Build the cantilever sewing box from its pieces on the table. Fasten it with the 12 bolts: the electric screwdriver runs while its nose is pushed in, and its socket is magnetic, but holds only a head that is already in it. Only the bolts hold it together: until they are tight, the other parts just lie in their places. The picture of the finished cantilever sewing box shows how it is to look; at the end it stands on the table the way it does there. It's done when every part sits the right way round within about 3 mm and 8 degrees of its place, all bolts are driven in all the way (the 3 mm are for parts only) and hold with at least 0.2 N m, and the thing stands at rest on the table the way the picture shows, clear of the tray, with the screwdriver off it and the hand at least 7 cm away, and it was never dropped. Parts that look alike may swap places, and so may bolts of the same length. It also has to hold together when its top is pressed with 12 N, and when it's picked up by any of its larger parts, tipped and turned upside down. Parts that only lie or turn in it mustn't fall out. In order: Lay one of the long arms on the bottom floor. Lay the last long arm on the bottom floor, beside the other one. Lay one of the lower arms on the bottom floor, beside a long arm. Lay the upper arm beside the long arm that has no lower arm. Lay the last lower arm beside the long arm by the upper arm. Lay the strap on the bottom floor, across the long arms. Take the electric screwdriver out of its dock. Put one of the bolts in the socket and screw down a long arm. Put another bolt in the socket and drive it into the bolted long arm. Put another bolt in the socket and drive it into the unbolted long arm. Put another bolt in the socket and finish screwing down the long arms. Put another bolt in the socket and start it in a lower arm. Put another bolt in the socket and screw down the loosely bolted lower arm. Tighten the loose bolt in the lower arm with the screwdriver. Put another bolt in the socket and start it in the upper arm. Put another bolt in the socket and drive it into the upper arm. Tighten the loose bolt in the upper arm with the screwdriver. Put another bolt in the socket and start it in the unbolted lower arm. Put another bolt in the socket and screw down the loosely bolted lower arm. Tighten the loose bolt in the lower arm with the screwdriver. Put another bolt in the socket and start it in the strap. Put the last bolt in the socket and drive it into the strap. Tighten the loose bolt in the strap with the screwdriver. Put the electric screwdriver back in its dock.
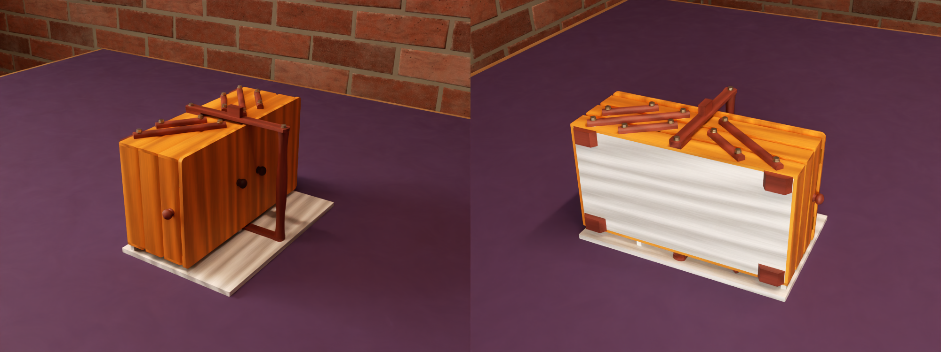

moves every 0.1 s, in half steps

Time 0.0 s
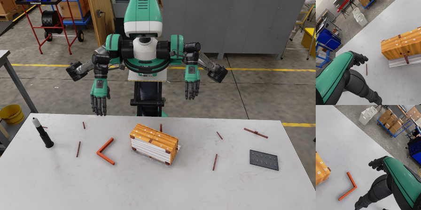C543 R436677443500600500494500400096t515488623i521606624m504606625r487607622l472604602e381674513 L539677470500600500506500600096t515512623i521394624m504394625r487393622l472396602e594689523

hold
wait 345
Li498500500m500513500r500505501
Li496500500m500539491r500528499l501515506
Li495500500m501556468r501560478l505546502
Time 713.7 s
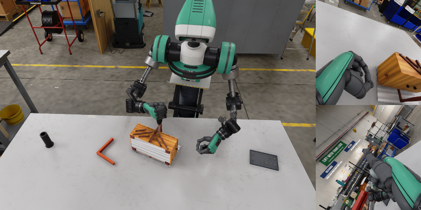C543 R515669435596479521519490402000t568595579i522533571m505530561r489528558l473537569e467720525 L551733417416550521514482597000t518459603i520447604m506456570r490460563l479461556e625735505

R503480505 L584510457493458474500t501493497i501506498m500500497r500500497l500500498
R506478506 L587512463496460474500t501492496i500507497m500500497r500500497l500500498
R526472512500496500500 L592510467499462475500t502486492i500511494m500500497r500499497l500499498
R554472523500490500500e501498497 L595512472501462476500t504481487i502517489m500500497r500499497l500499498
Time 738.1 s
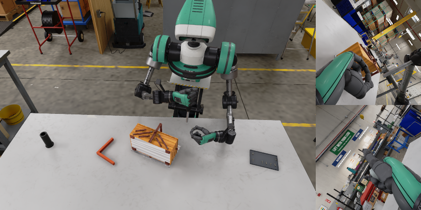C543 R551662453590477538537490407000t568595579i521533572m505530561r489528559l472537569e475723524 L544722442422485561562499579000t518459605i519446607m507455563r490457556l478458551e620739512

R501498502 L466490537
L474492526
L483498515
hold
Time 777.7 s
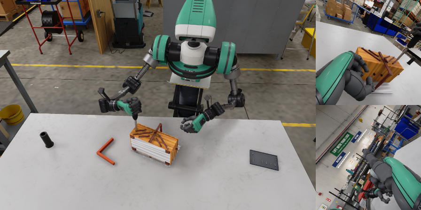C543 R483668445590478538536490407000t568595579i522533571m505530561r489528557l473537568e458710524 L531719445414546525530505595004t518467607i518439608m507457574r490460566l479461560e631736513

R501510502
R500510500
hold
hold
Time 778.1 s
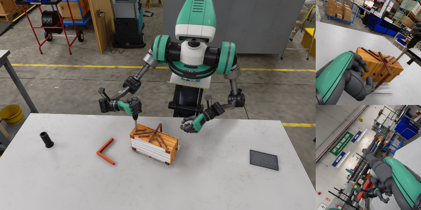C543 R483669445590479538536490407000t568595579i522533571m505530561r489528557l473537568e458710525 L531719445414546525530505595004t518467607i518439608m507457574r490460566l479461560e631736513

R499508498
hold
hold
hold
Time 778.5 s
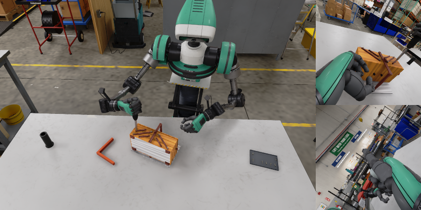C543 R483669446590479538536490407000t568595579i522533571m505530561r489528557l473537568e458710525 L531719445414546525530505595004t518467607i518439608m507457574r490460566l479461560e631736513

R499508498
hold
R499504498
R499500498
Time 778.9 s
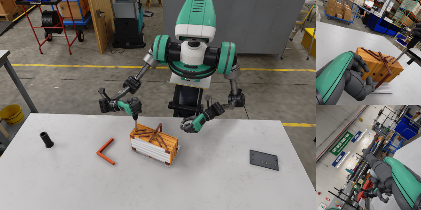C543 R483669446590479538536490407000t568595579i522533571m505530561r489528557l473537568e458710525 L531719445414546525530505595004t518467607i518439608m507457574r490460566l479461560e631736513

R499498498
R497498499
hold
hold
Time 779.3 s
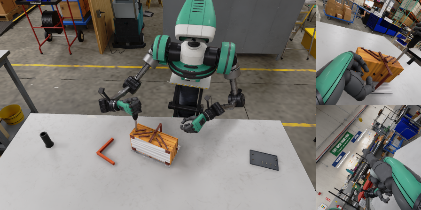C543 R483668445590478538536490407000t567595579i522533571m505530561r489528557l473537568e458710525 L531719445414546525530505595004t518467607i518439608m507457574r490460566l479461560e631736513

hold
hold
hold
hold
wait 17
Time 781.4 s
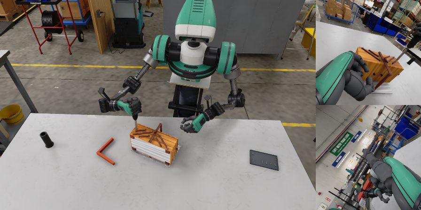C543 R483668445590479538536490407000t567595579i522533571m505530561r489528557l473537568e458710525 L531719445414546525530505595004t518467607i518439608m507457574r490460566l479461560e631736513

hold
hold
hold
hold
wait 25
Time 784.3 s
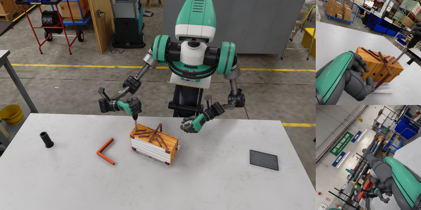C543 R483668445590479538536490407000t567595579i522533571m505530561r489528557l473537568e458710525 L531719445414546525530505595004t518467607i518439608m507457574r490460566l479461560e631736513

hold
hold
hold
hold
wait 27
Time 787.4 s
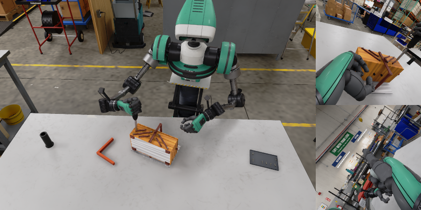C543 R483668445590479538536490407000t567595579i522533571m505530561r489528557l473537568e458710525 L531719445414546525530505595004t518467607i518439608m507457574r490460566l479461560e631736513

hold
hold
hold
hold
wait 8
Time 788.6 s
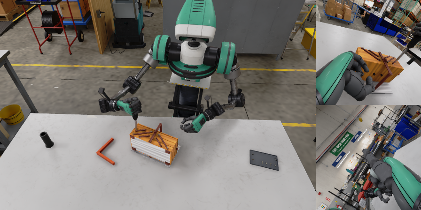C543 R483668445590479538536490407000t567595579i522533571m505530561r489528557l473537568e458710525 L531719445414546525530505595004t518467607i518439608m507457574r490460566l479461560e631736513

hold
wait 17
R500500500 L508494498
L521490492499498498500
R500498500 L539492483499494494500
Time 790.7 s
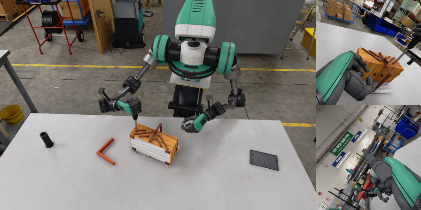C543 R483668445590478538536490407000t567595579i522533571m505530561r489528557l473537568e458710525 L533718444415546524529505595004t518467607i518439608m507457574r490460566l479461560e632736513

R501494502 L556502473500490488500
R501488502 L570510464499484484500t500499500i500501500
R501482502 L577516457497480480500t500498500
R501480502 L581520457497478476500t500498499i500503499
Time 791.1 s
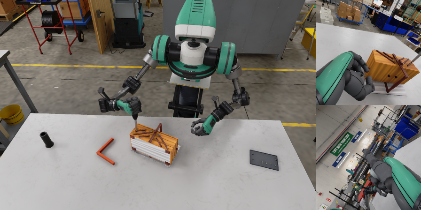C543 R483667445590478538536490407000t567595579i522533571m505530561r489528557l473537568e458710524 L546720437418555515519503598003t518466607i518440608m507457574r490460566l479461560e639733513

R501484502 L584520457497478476500t500495497i501505497m500500497r500500497l500500498
R503482501 L584518457498478478500t501492496i502508496l500500497
R510478501 L585518459498478478500t501494497i501505497m500500497r500500497l501500497
R534480505e500506507 L587520463501478478500i500503499m500500497r500500497l501499497
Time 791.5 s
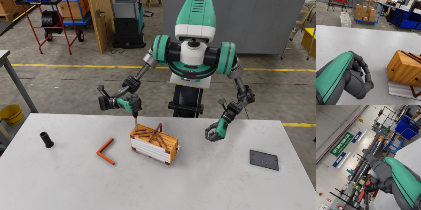C543 R483663445590478538536490407000t567595579i522533571m505530561r489528557l473537568e457709524 L564725428427568501504502600000t518459603i520447604m507457571r490460563l479461557e647730514

R563484511 L588518467501478478500t499505503i498495503m500500502r500500502l500500502
R585484511 L589518469502480480500r500500502l499500503
R595484509 L591518472504480479500i499496503
R598484510 L592518474504480479500m499499502r500500502
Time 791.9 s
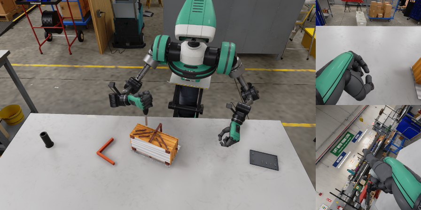C543 R499660447590478538537490407000t567595579i522533571m505530561r489528557l473537568e460714526 L583729421438578492489501599000t518464606i518442608m507457573r490460564l479461559e653726515

R597484513 L592518474504480479500
R597484513498500501500e520516497 L591518477505482481500
R598484510 L591520479505482481500
R598484510500498500500 L590524482505482481500
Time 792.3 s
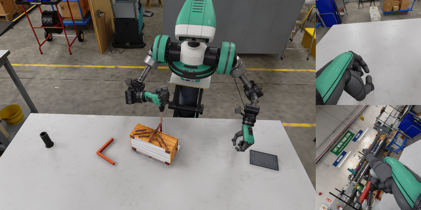C543 R519657450590478538537489408000t567595579i522533571m505530561r489528557l473537568e465717525 L603733415451586487476501597001t517465606i518442608m506456574r490460566l478461559e658722517

R598484510 L591526484505480481500
R596484511 L590528489507480481500
R593484511e519500486 L589530492508482483500
R588484509 L590532494508482483500
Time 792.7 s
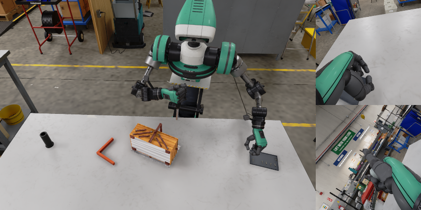C543 R540654452589478539538490408000t567595579i522533571m505530561r489528557l473537568e470719522 L622739413464592486463500593001t517465606i518442608m506456574r490460566l478461559e661719519

R578486508498500501500 L588534495507482481500
R554494507 L589534497507480481500
R528502504 L587534496508482483500
R508504502 L575534496508484486500
